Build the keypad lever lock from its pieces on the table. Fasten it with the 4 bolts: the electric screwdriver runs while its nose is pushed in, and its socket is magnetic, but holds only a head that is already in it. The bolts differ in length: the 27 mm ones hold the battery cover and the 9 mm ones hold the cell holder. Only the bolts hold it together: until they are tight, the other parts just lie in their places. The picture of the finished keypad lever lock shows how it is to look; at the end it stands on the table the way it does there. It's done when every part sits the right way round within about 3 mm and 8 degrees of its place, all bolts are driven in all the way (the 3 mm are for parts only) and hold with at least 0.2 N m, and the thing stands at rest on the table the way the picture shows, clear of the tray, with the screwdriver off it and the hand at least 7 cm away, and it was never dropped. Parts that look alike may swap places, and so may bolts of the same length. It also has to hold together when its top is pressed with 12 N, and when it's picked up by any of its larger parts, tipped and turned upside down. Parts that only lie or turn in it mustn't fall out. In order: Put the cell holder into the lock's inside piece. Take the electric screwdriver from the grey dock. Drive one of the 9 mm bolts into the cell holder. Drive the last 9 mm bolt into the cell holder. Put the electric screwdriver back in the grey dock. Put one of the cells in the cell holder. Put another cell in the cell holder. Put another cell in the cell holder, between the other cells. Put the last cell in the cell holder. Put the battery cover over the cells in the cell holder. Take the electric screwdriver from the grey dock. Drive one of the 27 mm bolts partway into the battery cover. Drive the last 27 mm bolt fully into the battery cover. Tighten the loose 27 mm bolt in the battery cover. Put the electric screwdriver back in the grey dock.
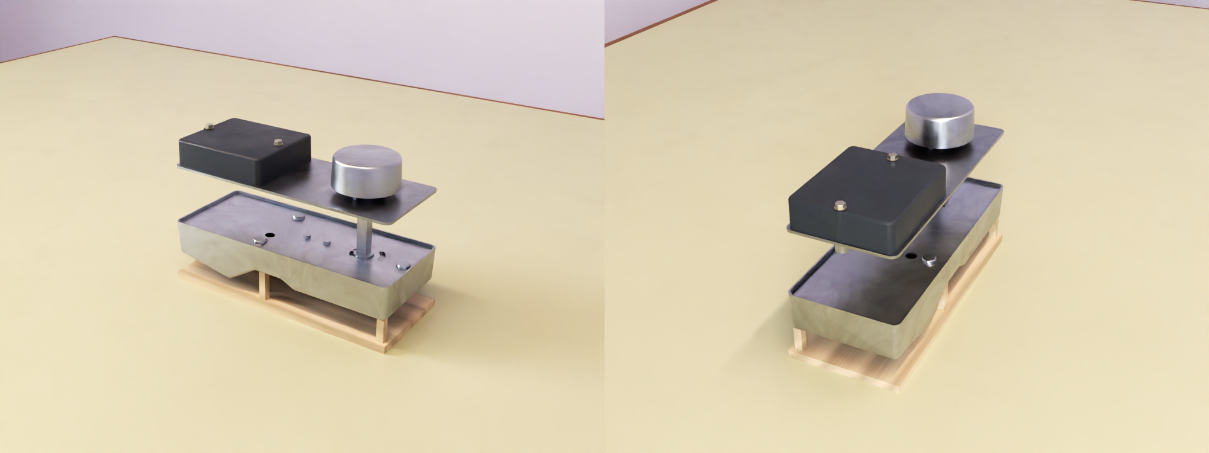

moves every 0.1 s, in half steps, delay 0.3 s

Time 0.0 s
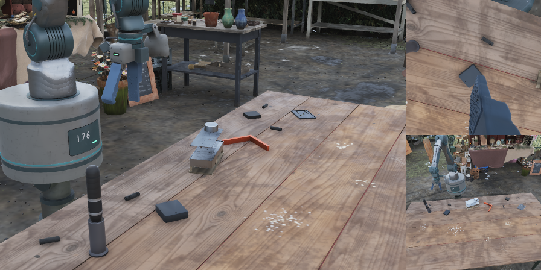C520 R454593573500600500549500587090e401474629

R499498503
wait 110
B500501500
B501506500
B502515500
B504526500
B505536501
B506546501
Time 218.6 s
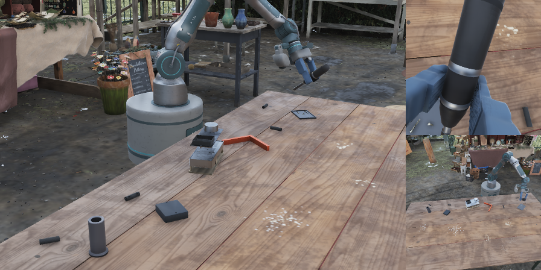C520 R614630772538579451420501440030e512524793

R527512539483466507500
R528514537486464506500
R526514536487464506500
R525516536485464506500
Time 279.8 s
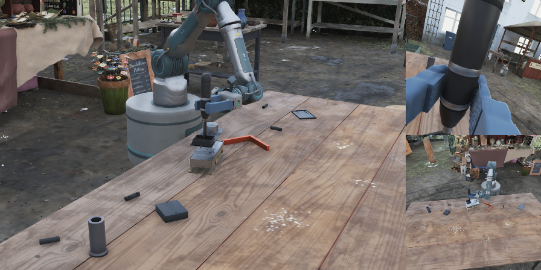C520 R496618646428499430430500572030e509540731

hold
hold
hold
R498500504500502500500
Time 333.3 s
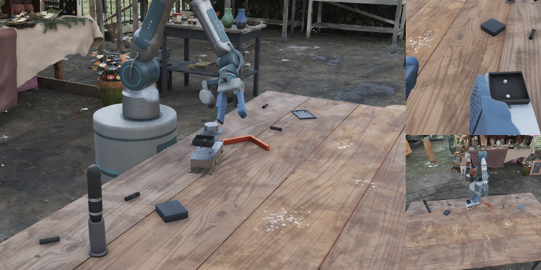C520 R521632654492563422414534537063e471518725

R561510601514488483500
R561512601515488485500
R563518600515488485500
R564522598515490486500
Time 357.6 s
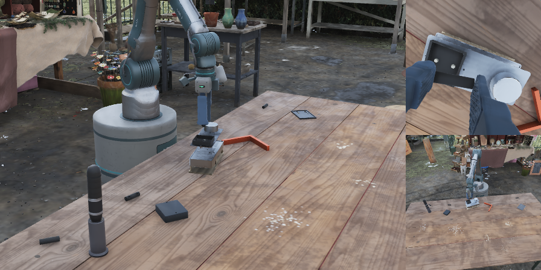C520 R500636652502600501521498598046e454515715

R500514502
hold
hold
hold
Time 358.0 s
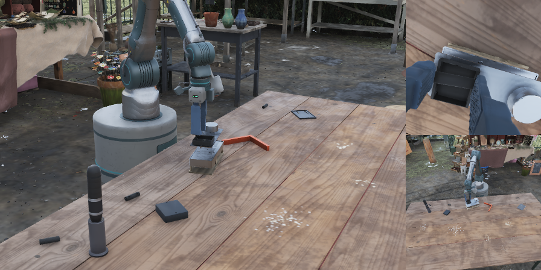C520 R499642650502600500524500597046e456517711

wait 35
R495498503502500500500
R491496504506500499500
R491498504508500498500
R493502504506500500500
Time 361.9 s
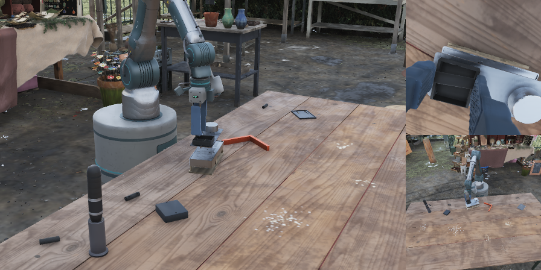C520 R499642650502600500524500597046e456517711

R494506502
R496506501
R499504502
hold
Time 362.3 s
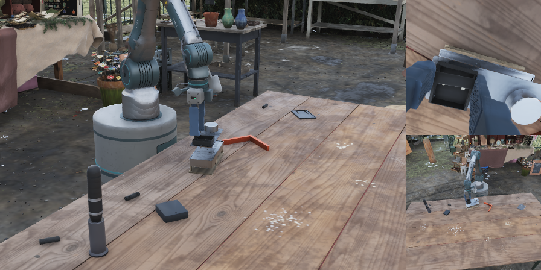C520 R497642650502600505524495597046e456517709

hold
hold
hold
hold
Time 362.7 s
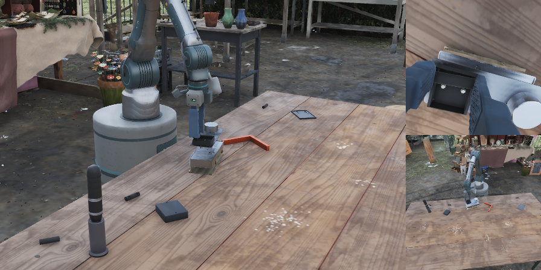C520 R497643650502600505524495597046e456517709

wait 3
R499498502500502500500
hold
R499498504
R499496504502500499500
R499496504506500498500
R499498502510500497500
R499500502510500497500
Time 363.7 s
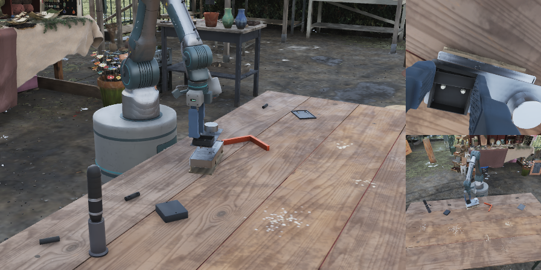C520 R497643650502600505525495597046e456517709

R501498502510500497500
R501496502508500498500
R499498503508500498500
R499500503508500498500
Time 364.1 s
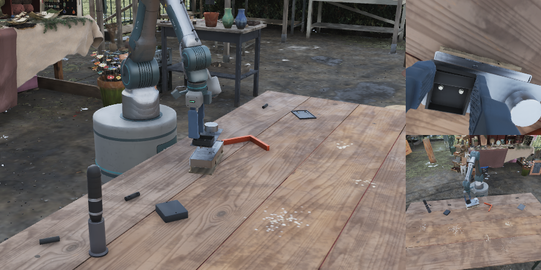C520 R497643651503599511525489596046e457518706

R499500503506500498500
R499500503504500499500
R499500504
R499500504
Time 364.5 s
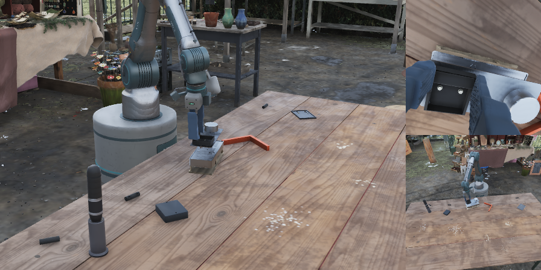C520 R497644651505598517525482595046e457519703

R499500504
R499502504
hold
R499502504
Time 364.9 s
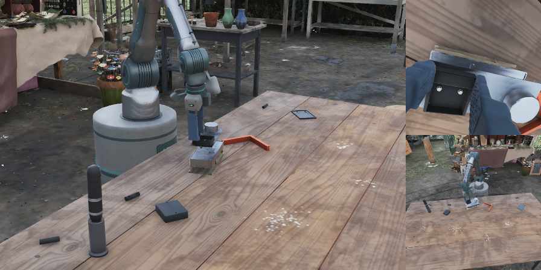C520 R497644651506598517524482595047e457519703

hold
R499502504
R499502504
R499504504
hold
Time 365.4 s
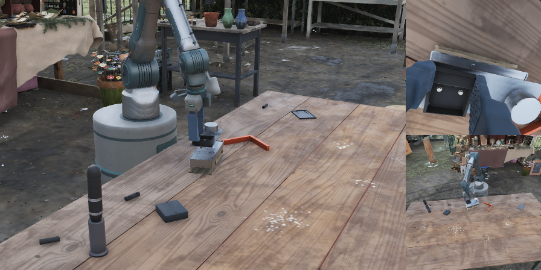C520 R497645650505598517524482595047e457520703

R499498503500500500500
hold
hold
hold
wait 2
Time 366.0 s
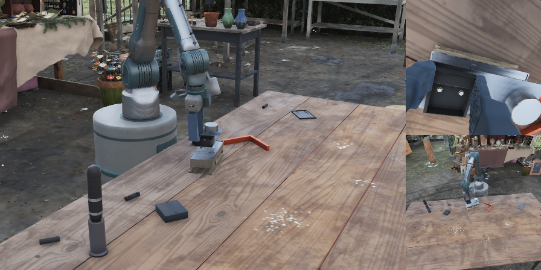C520 R497645650505598517524483595047e457520703

hold
hold
R499498503500500500515
R499498503500500500504
hold
hold
R501498502500500500494
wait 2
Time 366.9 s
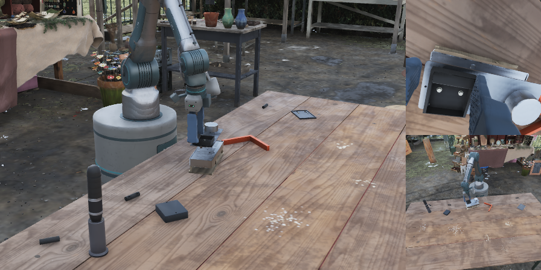C520 R497645651505598517524482595051e457520703

hold
R495490504500500500506
R487474506
R477464508
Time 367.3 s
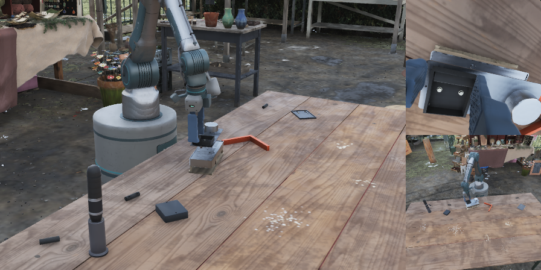C520 R497645650505598517524482595062e457520703

R468468511
R470480511
R483492506
hold
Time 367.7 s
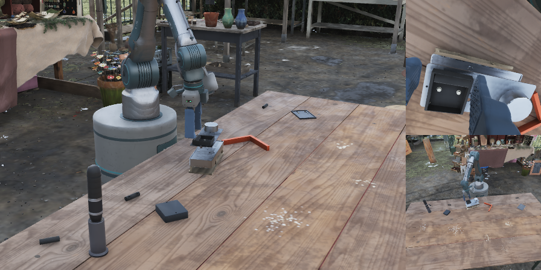C520 R493639651505598517524482595061e454518707

hold
hold
hold
hold
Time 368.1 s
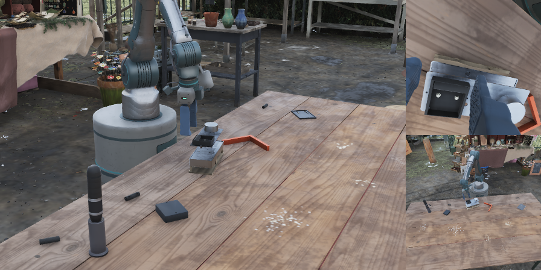C520 R491639652505598517524482595061e453517708

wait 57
R501496508497498499500
R510492524497492497500
R519486544498484494500
R531480564497474490500
R537478577495466489500
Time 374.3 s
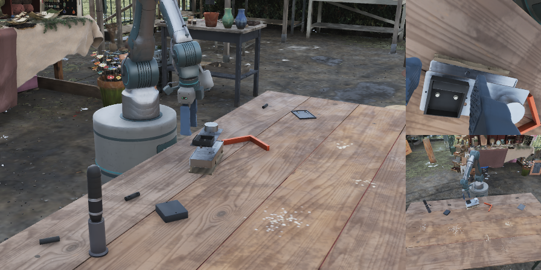C520 R492638654506599516522483596061e452516710

R537478582495462489500
R537480581496462488500
R539484577497462488500
R539488578496462488500
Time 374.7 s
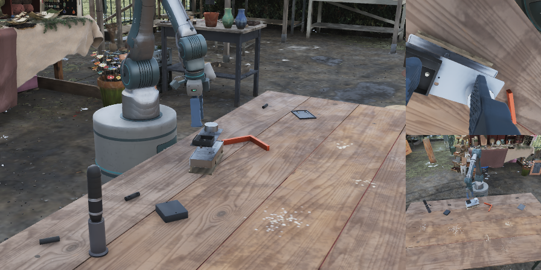C520 R499635667509599515500485599061e450513720

R541490577497460488500
R540492574498460488500
R540494572498460489500
R535496571499462489500
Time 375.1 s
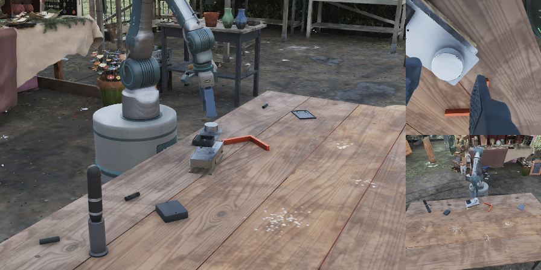C520 R507632683512598514472490596061e446512729

R536498572500462489500
R537498571501462489500
R538496570499460490500
R537496571500460490500
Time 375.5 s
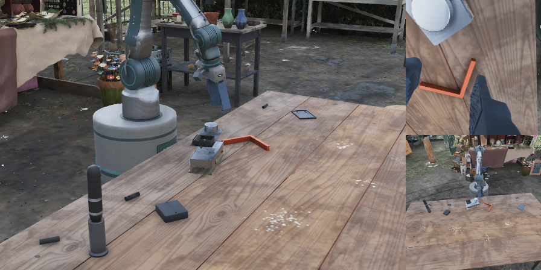C520 R516632699515598516444495583061e445511733

R536498573500460490500
R534500574500460492500
R536502576499460490500
R536502576500460490500
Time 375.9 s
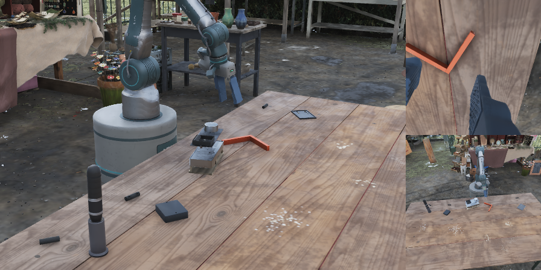C520 R522632711516597519425499566061e445511734

R537502576501460490500
R537502575502462490500
R538506575502462490500
R539510573501460489500
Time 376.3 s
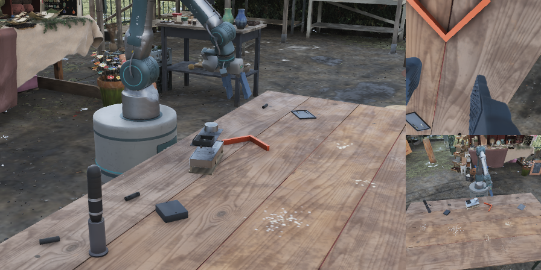C520 R530632726516596522410505543061e448512735

R538510577499460488500
R537506581500460488500
R540504583501462488500
R543504583502462488500
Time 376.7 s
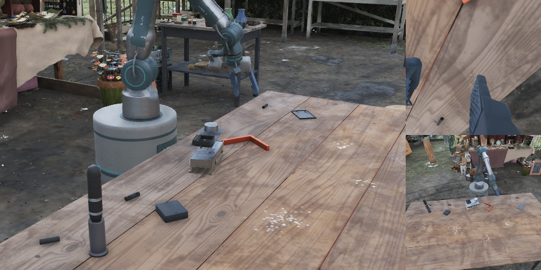C520 R538635742515595526402511517061e455513736

R543508587501462486500
R542508589501462486500
R543508591502462486500
R543508591501462485500
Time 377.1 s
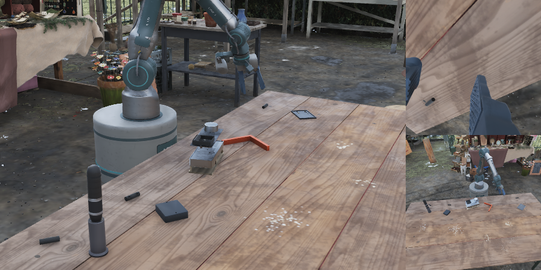C520 R546636759515594530402519490061e463514739

R544510594501462483500
R545512598501462482500
R550514600503462482500
R553518602501464483500
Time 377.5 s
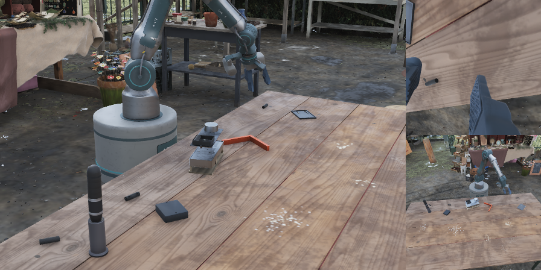C520 R557639780516593534413529461061e472518744

R553522600501466482500
R553524597501466480500
R551528594503466480500
R549532594502468482500
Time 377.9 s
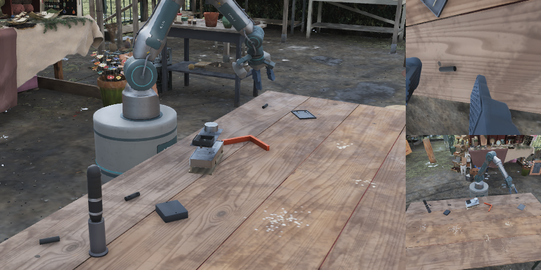C520 R566643798517591537427537443061e484523752

R549534597501470481500
R547536595501472479500
R540542583501476482500
R529546562502482487500
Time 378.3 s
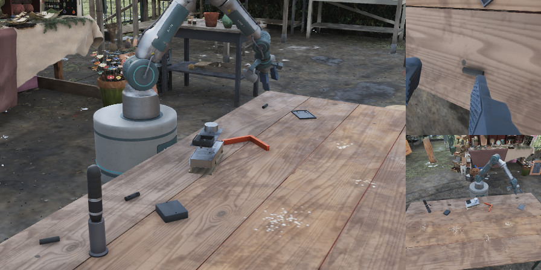C520 R577650820519589542449546427061e494532762

R516546533502490491500
R505542511
R500524500
R500508498
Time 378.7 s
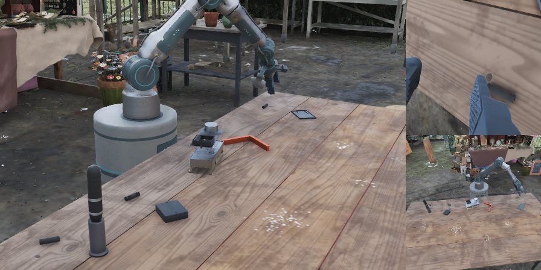C520 R582659830521587544461549422061e502541770

hold
hold
hold
hold
